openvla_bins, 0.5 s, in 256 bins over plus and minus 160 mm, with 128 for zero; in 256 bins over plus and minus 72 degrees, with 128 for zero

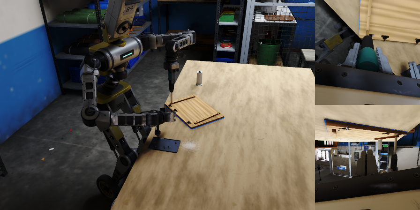R 87 51 1489, 55 -8 83, -84 -3 55, 2. L 84 -150 1634, 3 86 52, 34 48 -81, 36. Base. Camera 888, -4 -86 -51

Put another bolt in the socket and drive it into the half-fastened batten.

137 120 148 157 130 134 0 128 128 128 128 128 128 60 128 128 128
